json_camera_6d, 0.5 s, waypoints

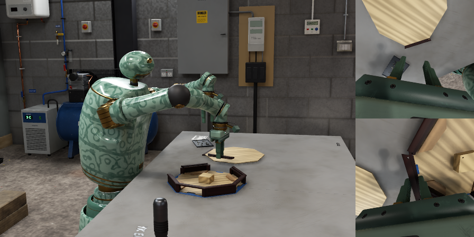R 189 165 1906, 1 98 21, -46 19 -87, 21. L 160 9 2235, 2 98 18, -85 11 -52, 44. Base. Camera 1373, -2 -98 -19
{"right": {"position": [0.189, 0.165, 1.906], "rotation": [0.885, 0.086, -0.457, -0.465, 0.187, -0.865], "gripper": 0.021}, "left": {"position": [0.160, 0.009, 2.235], "rotation": [0.528, 0.148, -0.836, -0.849, 0.112, -0.517], "gripper": 0.044}, "base": [0.000, 0.000, 0.000]}

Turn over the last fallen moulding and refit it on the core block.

{"right": {"position": [0.190, 0.187, 1.909], "rotation": [0.877, 0.077, -0.475, -0.481, 0.166, -0.861], "gripper": 0.017}, "left": {"position": [0.160, 0.009, 2.234], "rotation": [0.528, 0.149, -0.836, -0.849, 0.112, -0.516], "gripper": 0.044}, "base": [0.000, 0.000, 0.000]}
